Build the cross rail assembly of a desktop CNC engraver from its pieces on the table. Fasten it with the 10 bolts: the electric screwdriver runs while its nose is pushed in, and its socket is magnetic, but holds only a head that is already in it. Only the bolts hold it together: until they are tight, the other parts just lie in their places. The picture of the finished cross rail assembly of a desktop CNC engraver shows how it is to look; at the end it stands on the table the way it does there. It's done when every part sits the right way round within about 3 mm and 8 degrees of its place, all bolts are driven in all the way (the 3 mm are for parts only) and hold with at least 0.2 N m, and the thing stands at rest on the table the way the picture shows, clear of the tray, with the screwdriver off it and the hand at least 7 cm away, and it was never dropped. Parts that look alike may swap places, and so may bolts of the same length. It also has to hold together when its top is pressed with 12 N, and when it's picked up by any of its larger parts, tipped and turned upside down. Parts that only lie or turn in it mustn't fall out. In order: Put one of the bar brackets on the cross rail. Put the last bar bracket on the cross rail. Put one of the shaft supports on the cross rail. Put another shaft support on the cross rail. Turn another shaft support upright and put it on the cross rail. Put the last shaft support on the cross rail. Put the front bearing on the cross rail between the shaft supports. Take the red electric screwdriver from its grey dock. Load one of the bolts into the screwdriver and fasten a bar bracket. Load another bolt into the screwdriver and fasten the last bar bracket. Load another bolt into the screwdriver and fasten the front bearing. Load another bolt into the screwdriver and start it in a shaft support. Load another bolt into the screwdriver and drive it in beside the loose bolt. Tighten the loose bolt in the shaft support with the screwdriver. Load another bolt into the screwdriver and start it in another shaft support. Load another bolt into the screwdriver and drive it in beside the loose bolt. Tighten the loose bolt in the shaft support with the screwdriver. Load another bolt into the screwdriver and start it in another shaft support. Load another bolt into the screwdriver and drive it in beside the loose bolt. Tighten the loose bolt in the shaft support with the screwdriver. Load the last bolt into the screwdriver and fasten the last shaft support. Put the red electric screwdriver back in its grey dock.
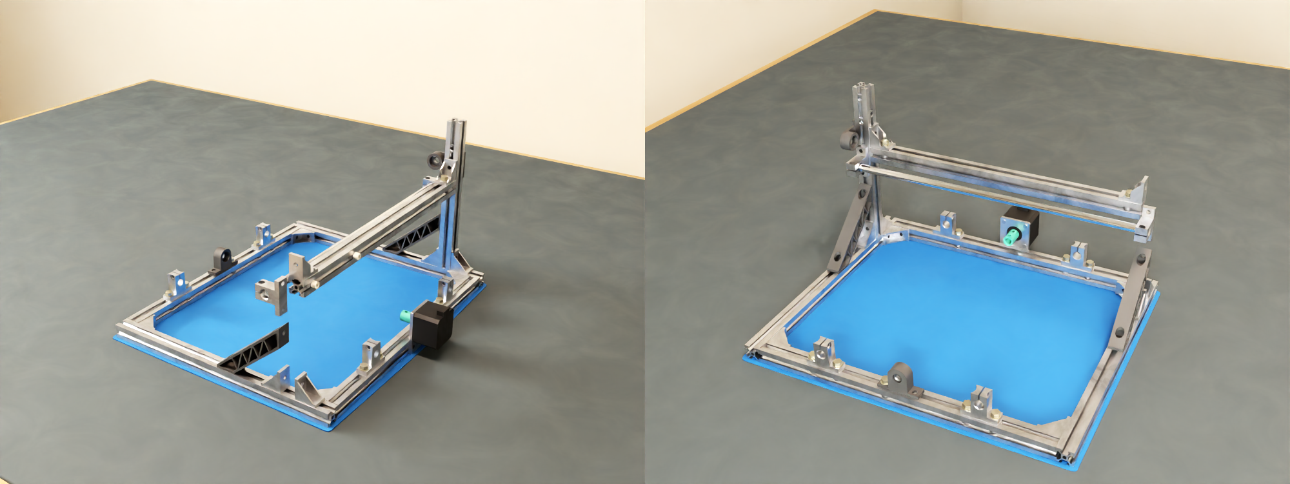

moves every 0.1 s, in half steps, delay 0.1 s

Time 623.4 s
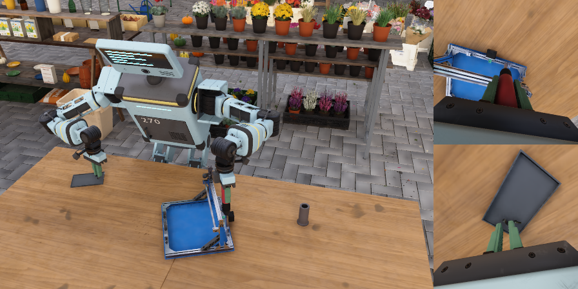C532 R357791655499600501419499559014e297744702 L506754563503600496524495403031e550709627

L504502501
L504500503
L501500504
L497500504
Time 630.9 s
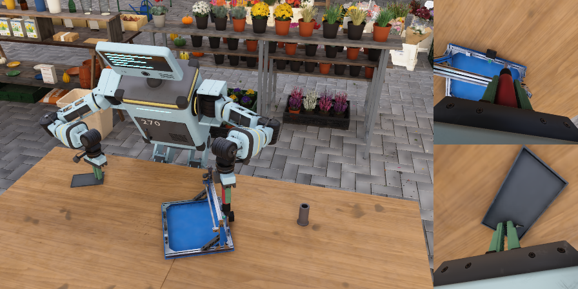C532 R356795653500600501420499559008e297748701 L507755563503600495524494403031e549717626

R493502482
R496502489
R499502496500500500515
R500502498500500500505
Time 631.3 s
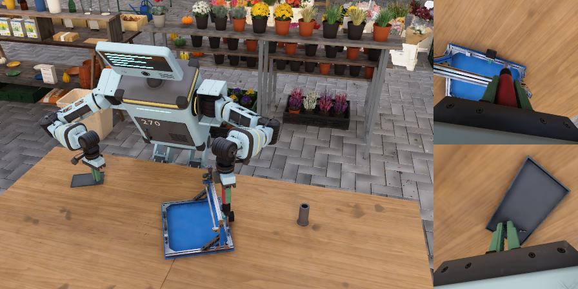C532 R356795651500600502420499559015e298748700 L507755563503600495524494403031e549717626

hold
hold
R500498500
R501492504
R501484506
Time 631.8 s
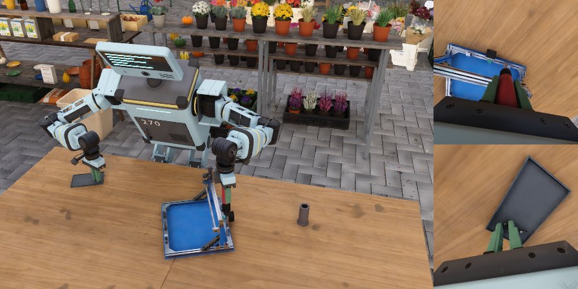C532 R356795651500600502420499559013e297748700 L507755563503600495524494403031e549717626

R501482506
R501486504
R502492502
hold
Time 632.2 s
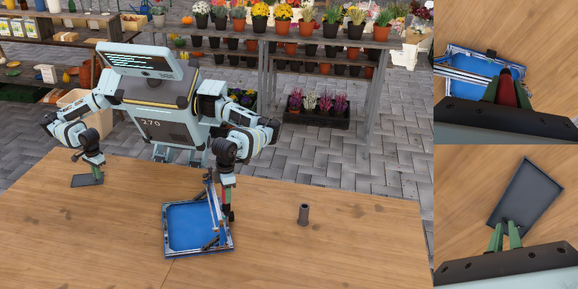C532 R356791652500600501420499559013e297747700 L507755563503600495524494403031e549717626

hold
hold
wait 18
R500502500500494500503
R500502500500484500500
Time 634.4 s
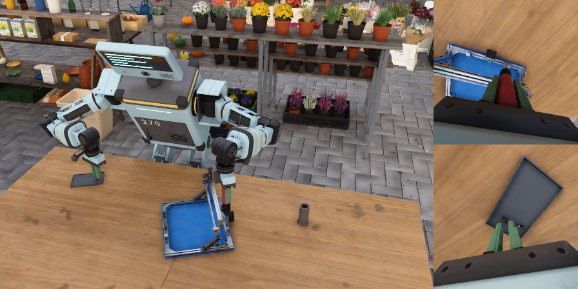C532 R356791652500600502419499559013e297747700 L507755563503600495524494403031e549717626

R500504500498474500495
R498504502498470500500
R498506502500476500500
R500508500
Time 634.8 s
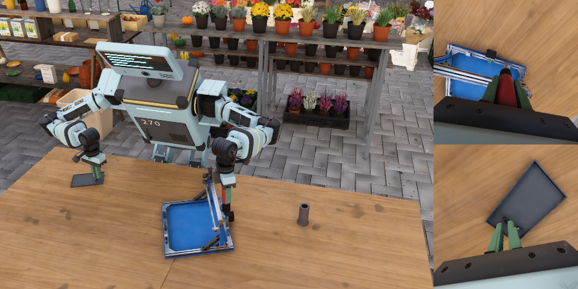C532 R356792652500600501409500542011e297746701 L507755563503600495524494403031e549717626

R500508500
R500510500
R500510500
R500510500
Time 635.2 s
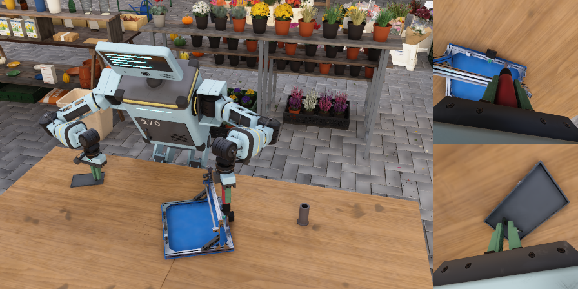C532 R356794652500600501409500541011e297747701 L507755563503600495524494403031e549717626

R500510498
R500510500
R500508500
R500500500 L500498500500500500500
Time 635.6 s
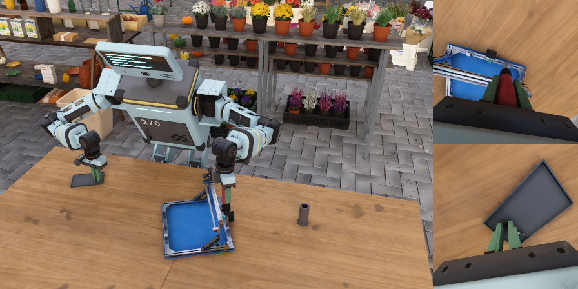C532 R356796652500600501409500541011e297748701 L507755563503600495524494403031e549717626

hold
hold
hold
hold
hold
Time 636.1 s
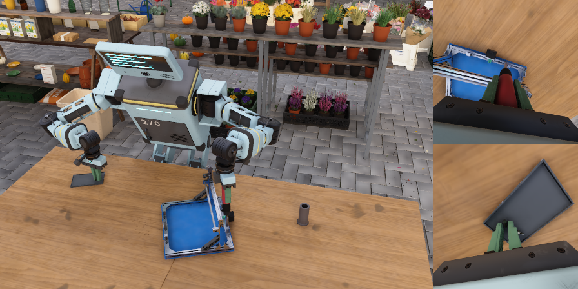C532 R356796652500600501409500541011e297748701 L507755563503600495524494403031e549717627

hold
hold
hold
R500500500500498500489
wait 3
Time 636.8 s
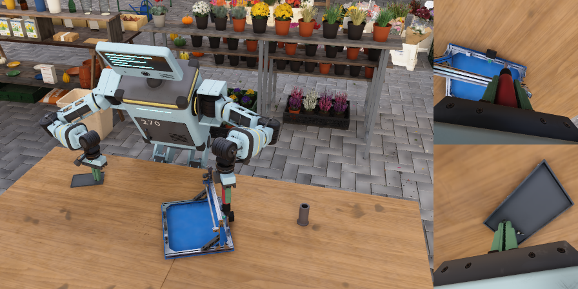C532 R356796652500600501408500540003e297748701 L507755563503600495524494403031e549717627

hold
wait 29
R504484499 L500494500
R509464494 L500488502
R527456479495486495500 L499478504
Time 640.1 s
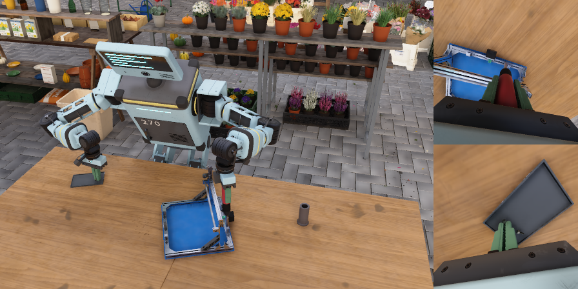C532 R356793652500600501408500540003e297747699 L507755563503600495524494403031e549717626

R548460463488466487500 L499472506
R558468452483452484500 L499470506
R559478450479448484500 L497468504
R558484452475448483500 L500450500502492502500
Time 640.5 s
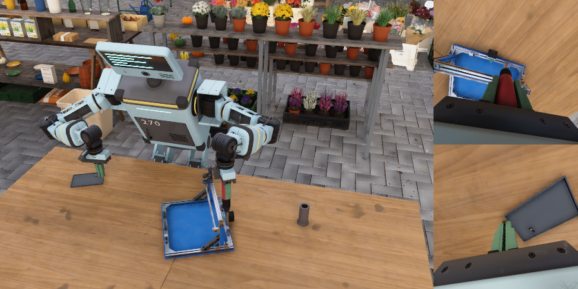C532 R368785642512599492401513509003e301748691 L506748564503600495524494403031e549715626

R558488454473446482500 L505426497503484505500
R556488456470446486500 L505410497505474507500e484456489
R553488457468448488500 L503404496508464510500e481438492
R553486457465450489500e509510483 L482414507510456512500e481434494
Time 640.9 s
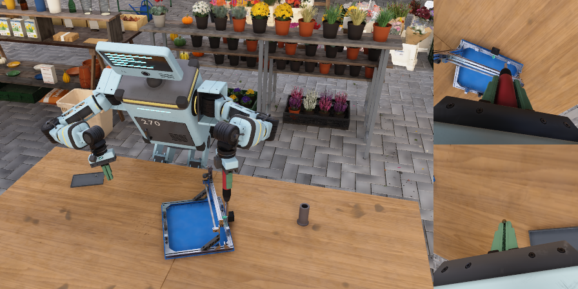C532 R379783634527594481406521471003e304749688 L507733563499600498538498408031e545706624

R556488456463450491500 L458434518512450513500e480442498
R558486454463450493500 L437458528516446511500e480462496
R559482450460454494500 L426474532516444511500
R560494453464460497500 L424496534520442510500
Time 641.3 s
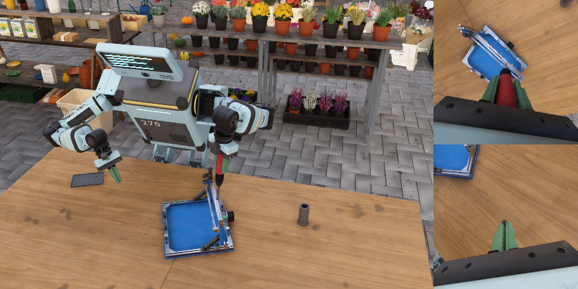C532 R392779624542585469426513434003e308752683 L497720568489599506570512429031e542698623

R558502454468466498500 L424506532522442511500
R546508462478478498500 L425508530525442509500e487500491
R532518474 L426508532527442507500
R519516485 L424508532527442505500
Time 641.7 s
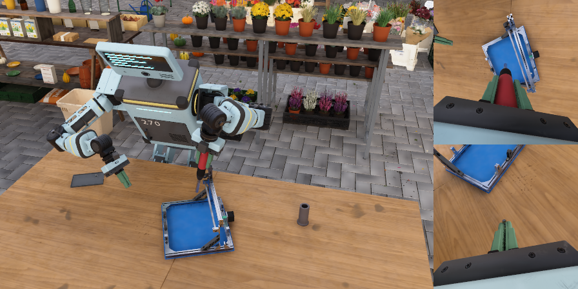C532 R403780615551578463442500419003e314756678 L481722574478596515591526468031e539698621

L424510532529442506500
L427512530530444504500
L429514531532446502500e487502491
L426522532535448501500
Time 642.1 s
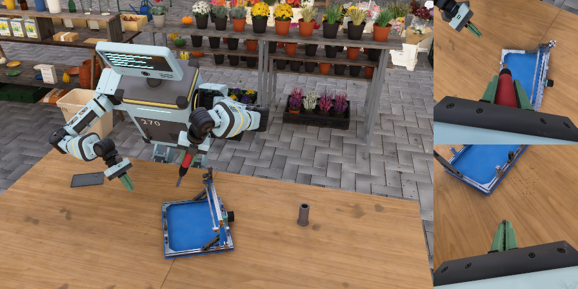C532 R405782614551578463441500419003e315757677 L465724581466591523594531515031e536699618

L428532535535450501500
L430540535533452498500
L431544531533456498500
L429550531533460498500
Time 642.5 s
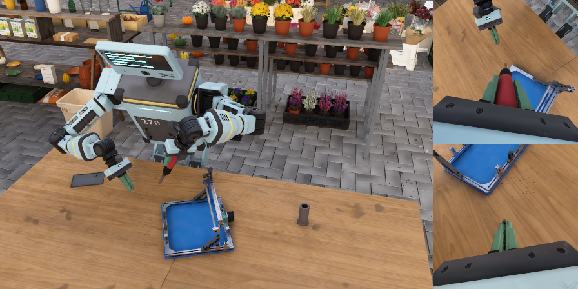C532 R405782614551578463441500419003e315757677 L449731588456585531581522554031e533702616

L429558531533462498500
L433560532529466498500
L439556529525472497500
L450548525517482497500
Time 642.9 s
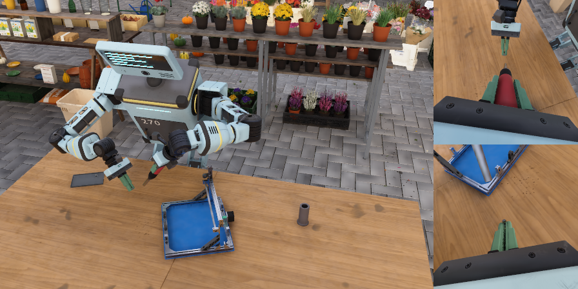C532 R405782614551578463441500419003e315757677 L434743595449578537563506577031e528708613

L468536520508492500500
L484522511
hold
hold
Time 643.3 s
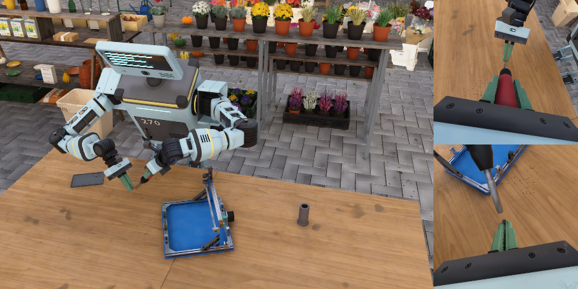C532 R405782614551578463441500419003e315757677 L428750598447576538559501581031e526711612

hold
hold
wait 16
L495498503e498492500
L489496506
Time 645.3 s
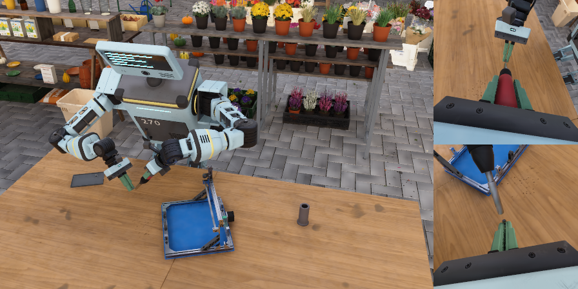C532 R405782614551578463441500419003e315757677 L428750598447576538559501581031e526710612

L486498507
L487502506
L489506504
L493506505
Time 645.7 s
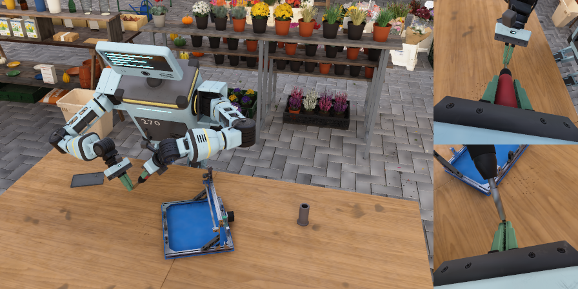C532 R405782614551578463441500419003e315757677 L425751599447576538559501581031e524710611

L495502505495508505500
R500498500 L497500506488520510500
L497502504483528515500
L496504499480530517500
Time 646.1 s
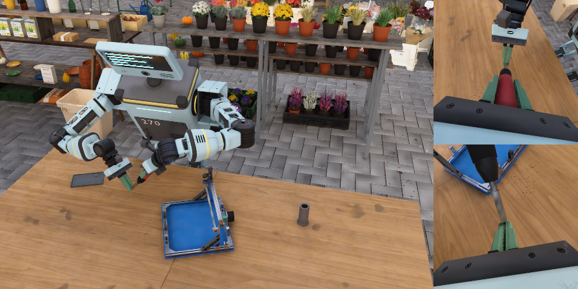C532 R404782614551578463441500419003e314757677 L424751600447576538568511572031e523711610

L498504498481530515500
L500504498481528515500
L504504501478528516500
L504502503478530516500e506504501
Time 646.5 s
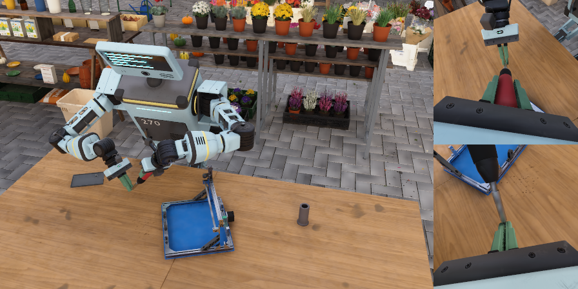C532 R404782614551578463441500419003e314757677 L424752600447576539580528553031e523714610

Re498498498 L501502504479530514500
L499500504479530514500
L497496504479530514500
L496502501481530515500
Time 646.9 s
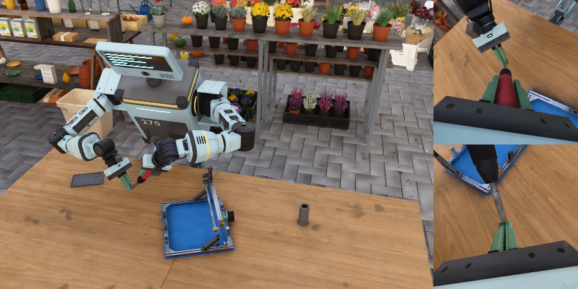C532 R405782614551578463441500419003e314756677 L424752600448576539585544529031e523715610

L496498499481530515500
L498500498480530517500
L500502498480528517500
L500502498481528515500
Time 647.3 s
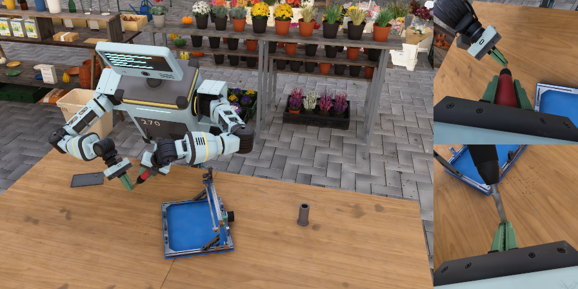C532 R404782614551578463441500419003e314756677 L424752600448576539583555502031e523717610

L500502500500498500500
L500502502531452476500
L499502504550422461500e506476503
L497500504558414456500
